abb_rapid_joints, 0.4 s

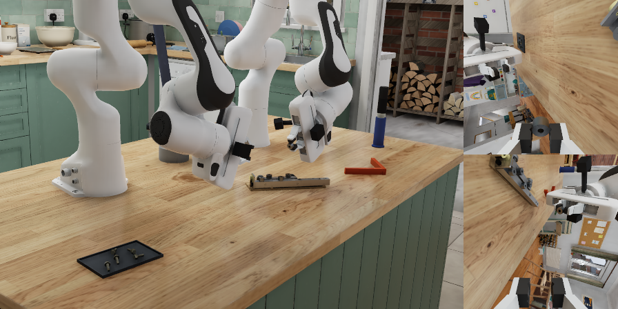R joints -43 10 36 149 82 65 -67, 470 -244 924, 16 93 -34, 4 34 94, 20. L joints 13 21 21 131 99 47 -59, 474 -36 911, -5 -90 -43, 2 43 -90, 16. Camera 1259 -1361 1295, -58 77 -27, 79 61 3
T_ROB_R: MoveAbsJ [-42.8,10.2,35.9,149.4,81.9,65.3,-66.6], vmax, fine, tool0;
T_ROB_R: g_MoveTo 19.8;
T_ROB_L: MoveAbsJ [12.7,21.4,20.5,130.5,99.5,47.2,-59.3], vmax, fine, tool0;
T_ROB_L: g_MoveTo 15.8;

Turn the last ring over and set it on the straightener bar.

T_ROB_R: MoveAbsJ [-44.8,2.3,30.8,152.8,75.6,55.2,-61.8], vmax, fine, tool0;
T_ROB_L: MoveAbsJ [17.8,18.3,18.8,131.9,83.5,33.3,-44.6], vmax, fine, tool0;
T_ROB_L: g_MoveTo 11.6;
